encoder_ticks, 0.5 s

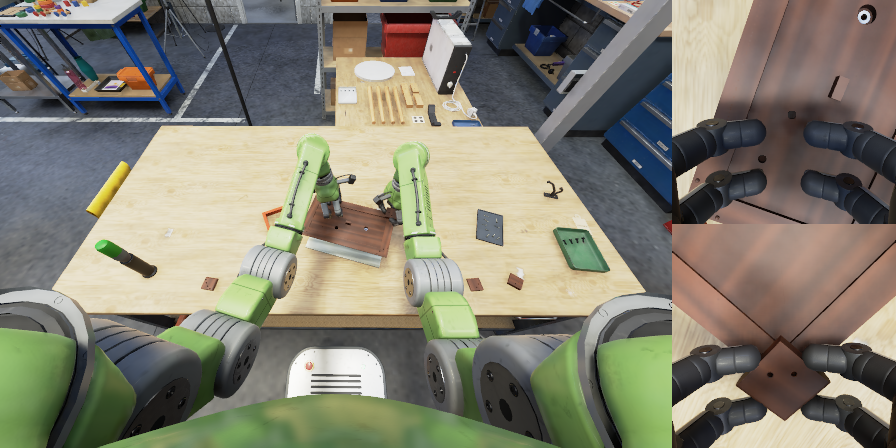R joints -1 8 52 49 53 -138 26, 571 -186 123, 0 0 -100, 88 47 0, 24, tips 19 -21 130, 18 19 130, -18 18 130, -18 -19 130. L joints -16 19 37 56 63 -136 74, 581 7 145, 2 -22 -98, -100 -5 -1, 22, tips 18 19 131, 18 -19 131, -18 -19 131, -18 19 131. Torso joints 708. Base. Camera 105 0 782, 54 1 -84, 1 -100 0
2034,2137,2635,2607,2651,474,2343,24,19,-21,130,18,19,130,-18,18,130,-18,-19,130,1872,2264,2471,2681,2769,497,2887,22,18,19,131,18,-19,131,-18,-19,131,-18,19,131,708,0,0,2048

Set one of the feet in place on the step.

2034,2154,2621,2589,2648,480,2347,9,19,-14,126,19,7,124,-17,9,127,-17,-8,125,1872,2264,2471,2681,2768,497,2888,22,18,19,131,18,-19,131,-18,-19,131,-18,19,131,708,0,0,2048
